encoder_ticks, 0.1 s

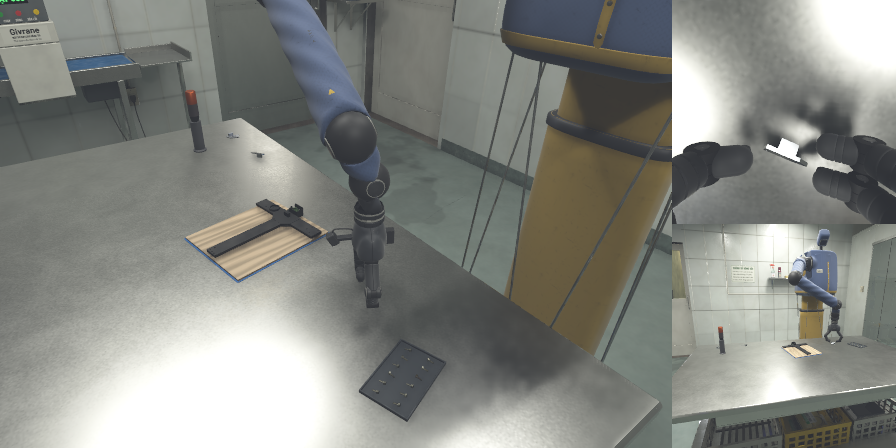R joints 71 26 -116 100 -58 -21 -77, 584 -76 26, -3 2 -100, -53 -85 0, 48, tips 0 -36 159, 15 34 160, -15 35 160. Torso joints 938. Base. Camera 1065 495 669, -48 -69 -54, -82 57 0
2853,2346,732,3187,1387,1809,1172,48,0,-36,159,15,34,160,-15,35,160,938,0,0,2048

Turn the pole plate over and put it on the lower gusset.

2849,2346,735,3187,1382,1802,1216,48,0,-36,158,15,35,161,-15,35,160,937,0,0,2048
